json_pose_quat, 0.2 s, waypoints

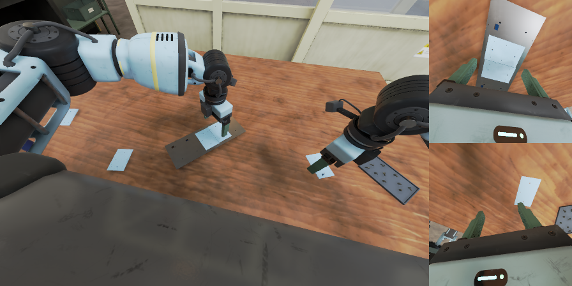R 428 -242 873, -1 0 -100, 71 -71 -1, 72. L 531 89 826, 0 0 -100, -65 -76 0, 98. Base. Camera 199 15 1241, 51 12 -85, 22 -97 0
{"right": {"position": [0.428, -0.242, 0.873], "rotation": [0.003, -0.923, -0.384, 0.003], "gripper": 0.072}, "left": {"position": [0.531, 0.089, 0.826], "rotation": [0.001, -0.939, 0.344, 0.001], "gripper": 0.098}, "base": [0.000, 0.000, 0.000]}

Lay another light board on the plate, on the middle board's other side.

{"left": {"position": [0.507, 0.127, 0.849], "rotation": [-0.002, -0.957, 0.290, 0.005]}}
